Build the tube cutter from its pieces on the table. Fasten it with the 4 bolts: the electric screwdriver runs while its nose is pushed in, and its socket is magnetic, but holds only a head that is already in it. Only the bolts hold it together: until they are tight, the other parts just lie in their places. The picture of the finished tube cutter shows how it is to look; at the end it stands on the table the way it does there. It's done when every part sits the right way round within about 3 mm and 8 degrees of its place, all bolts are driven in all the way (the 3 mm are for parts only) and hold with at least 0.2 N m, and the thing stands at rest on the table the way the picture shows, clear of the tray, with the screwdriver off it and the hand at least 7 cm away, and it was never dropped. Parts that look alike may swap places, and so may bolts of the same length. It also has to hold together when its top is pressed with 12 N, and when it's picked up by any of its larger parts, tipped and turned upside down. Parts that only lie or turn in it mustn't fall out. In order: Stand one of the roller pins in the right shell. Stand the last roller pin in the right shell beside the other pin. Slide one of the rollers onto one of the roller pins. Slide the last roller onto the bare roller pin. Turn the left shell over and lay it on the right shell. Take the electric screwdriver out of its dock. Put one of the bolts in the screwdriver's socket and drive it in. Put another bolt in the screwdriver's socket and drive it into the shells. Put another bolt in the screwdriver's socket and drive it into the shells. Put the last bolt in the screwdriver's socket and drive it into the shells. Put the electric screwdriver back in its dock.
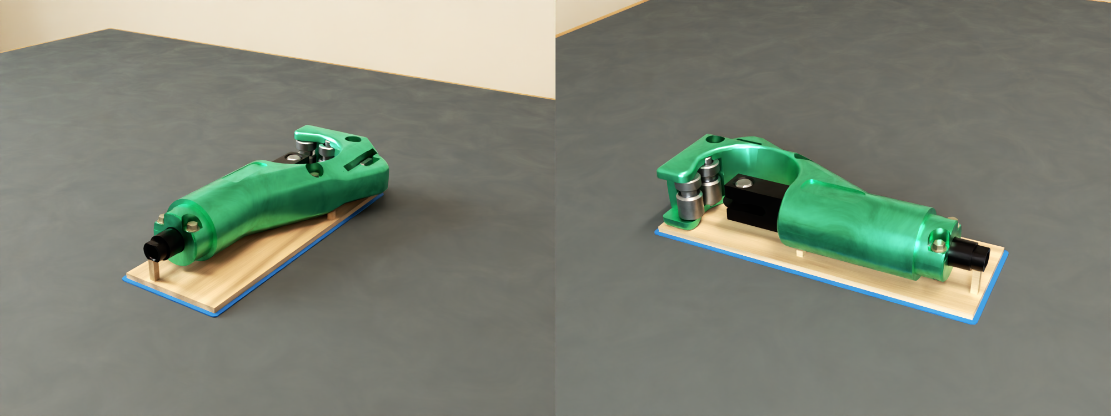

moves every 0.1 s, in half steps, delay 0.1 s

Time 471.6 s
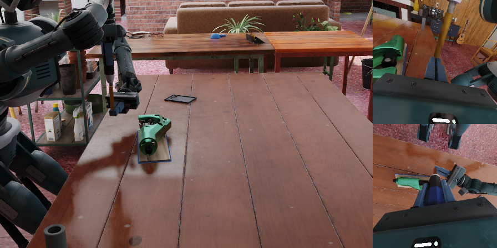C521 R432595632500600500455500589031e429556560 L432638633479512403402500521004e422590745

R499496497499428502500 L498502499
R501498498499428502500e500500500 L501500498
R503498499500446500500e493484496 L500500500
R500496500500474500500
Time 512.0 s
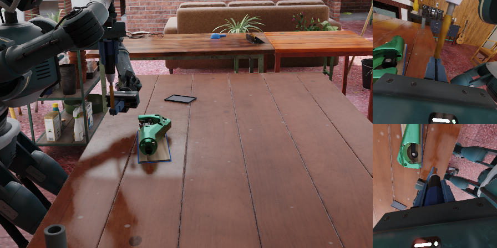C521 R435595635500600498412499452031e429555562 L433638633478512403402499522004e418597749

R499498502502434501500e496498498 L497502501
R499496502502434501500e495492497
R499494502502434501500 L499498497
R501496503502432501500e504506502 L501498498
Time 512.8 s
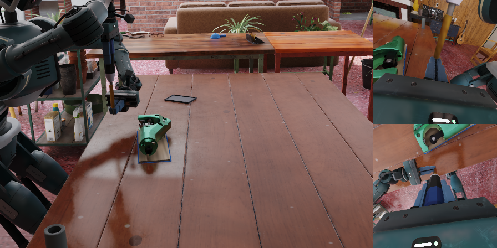C521 R433595636501600499490499401031e429555562 L432637633479512403402500522004e418596749

hold
hold
hold
hold
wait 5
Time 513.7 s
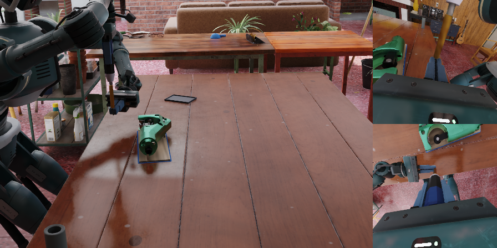C521 R433595636501600499499499400031e429556562 L432637633478513403402500522004e418596749

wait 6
L500498500500500500515
L500500500500500500503
L500500500500500500508
hold
L498500499500500500504
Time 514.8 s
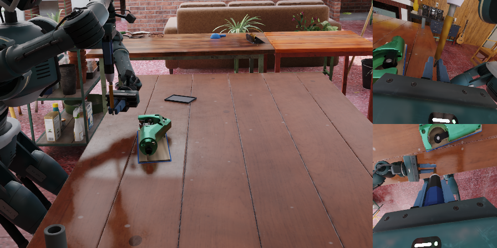C521 R433595636500600500500500400031e429556562 L432637633478513403402500522012e418596749

hold
hold
L502502505
L502506514
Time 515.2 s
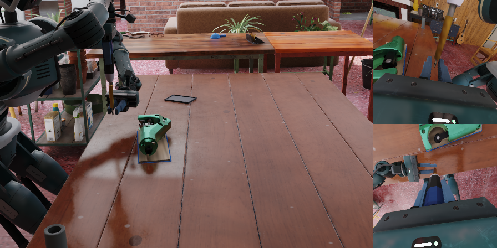C521 R433595636500600500499500400031e429556562 L432637633478513403402500522016e418596749

L506508532
L510510550500500500510e478488522
R502498496 L511504566
R505498491 L511496575501500498519
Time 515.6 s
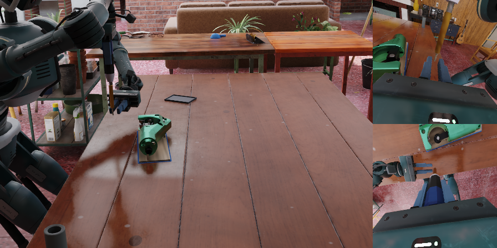C521 R433595636500600500499500400031e429556562 L433639639479513403402500522018e415595752

R511500474497500501500e492500480 L512486582
R520498456496500500500e480486465 L513474585501500498505
R530498437494500499500e473486451 L514466588503500499500e446468536
R540498426495498497500 L513462590504500497500
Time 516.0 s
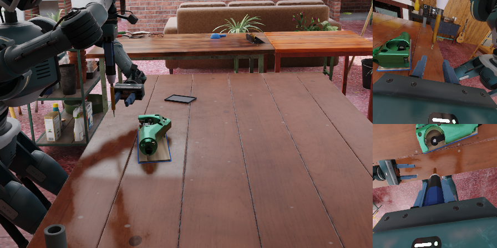C521 R435595631500600498499498400031e428555557 L436636656479513403402501521040e405591760

R544498417496498500500e473498439 L517462594
R546498413497500501500e466494438 L520462598
R545496411 L520462598
R545500411 L518462597
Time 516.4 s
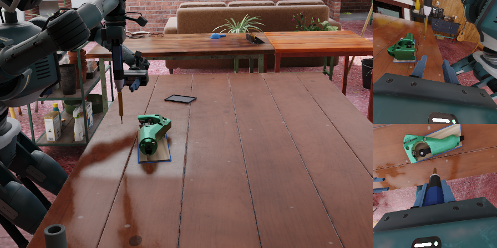C521 R444595615500600495500495400031e422554545 L440628676480515403402501521040e394586766

R546500413502500501500 L514462597
R545500415504502502500e473518452 L512462596
R545498420504502500500 L512460596
R543498428 L517456598499502502500
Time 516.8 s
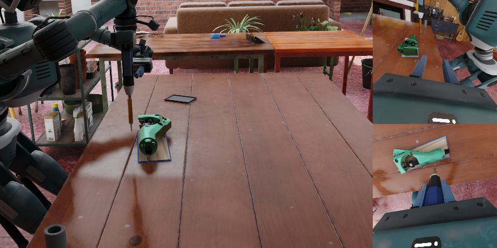C521 R454596596500600497500497400031e416559534 L443621696480515403402501521040e385586769

R534500446503500499500 L517458596
R524500465 L515464586496500503500
R514498482 L511472566e508490497
R505498494500500500500 L508480542
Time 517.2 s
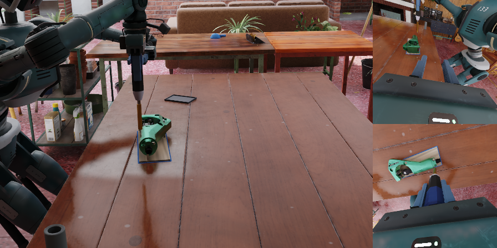C521 R461596584500600499499499400031e413562529 L446612716479514403402500521040e384585769

L503486520500502500500
L501494507
hold
L500500500
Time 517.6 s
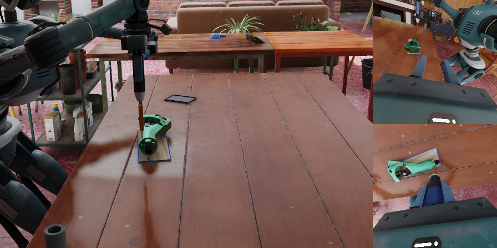C521 R462596583500600499499499400031e413561528 L447609722479514403402500521040e385584769

hold
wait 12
R500500500
R502504501
R501512503
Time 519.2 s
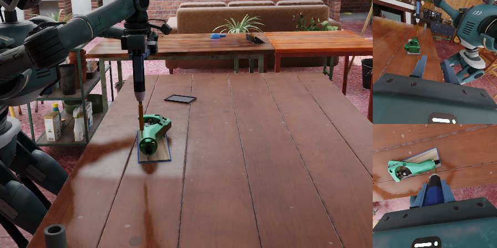C521 R462596583500600499499499400031e413561528 L447609722479514403402500521040e385584769

R501520503
R499522502
R498522499
R498516499
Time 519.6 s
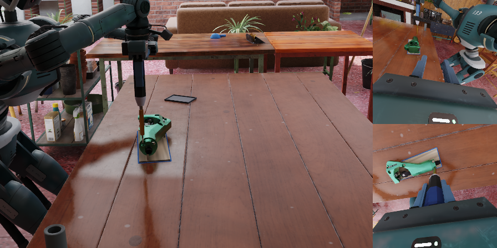C521 R462601584500600499499499400031e414563528 L447609722479514403402500521040e385584769

R500510500
R500508500
hold
hold
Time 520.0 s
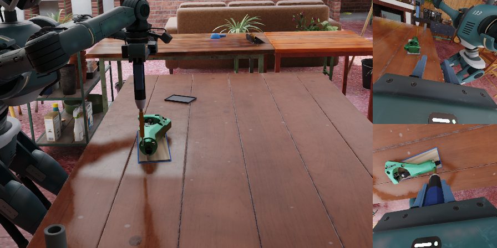C521 R462602584500600499499499400031e414564528 L446609722479514403402500521040e385584769

hold
hold
hold
R503508499
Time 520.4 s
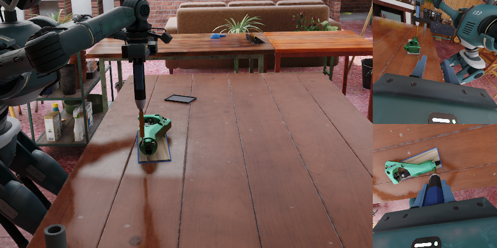C521 R462602584500600499499499400031e414564528 L446609722479514403402500521040e385584769

R503512499
R501510503
R498508504
R495496502
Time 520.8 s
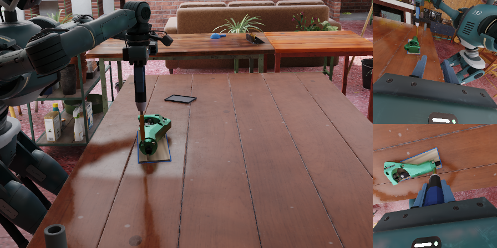C521 R462604584500600499499499400031e414565528 L447609722479514403402500521040e385584769

R494496499
R498496495
R502496492
R504496496501500503500
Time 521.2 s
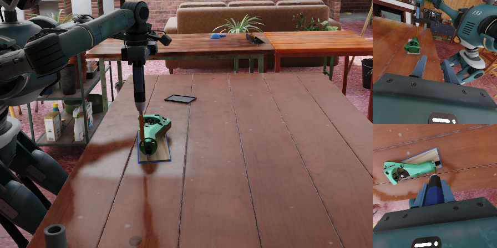C521 R462604583501600499499499400031e413565527 L447609722479514403402500521040e385584769

R505498503
R502500505
R498500504
hold
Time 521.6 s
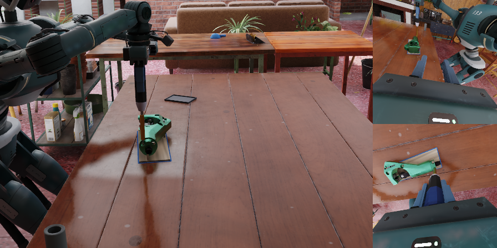C521 R462604584500600499499499400031e414565528 L447609722479514403402500521040e385584769

hold
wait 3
R500506500
R500518500
R500524500
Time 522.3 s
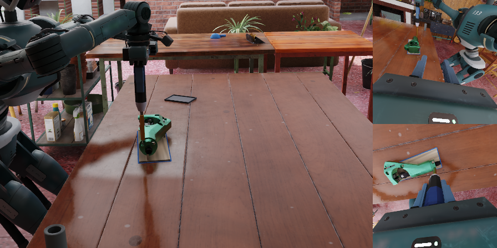C521 R462604584500600499499499400031e414565527 L447609722479514403402500521040e385584769

R500522500
R500520500
hold
R500512500
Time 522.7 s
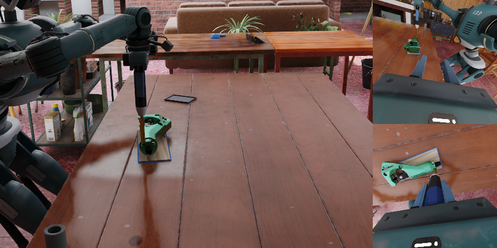C521 R462608584500600499499499400031e414567527 L446609722479514403402500521040e385584769

hold
R500512500
R500514500
hold
